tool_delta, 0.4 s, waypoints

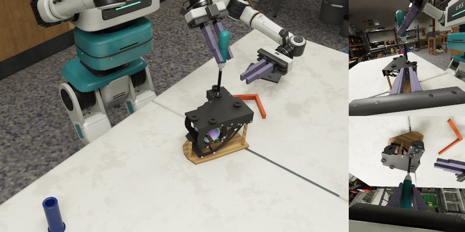R 165 662 1112, 39 72 -58, 82 1 57, 29. L 262 793 1196, -78 16 -61, -61 0 79, 16. Base. Camera 971, 1 63 78, 100 -2 0

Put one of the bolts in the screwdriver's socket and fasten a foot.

R503500502500500500471 L500500500 B500500500
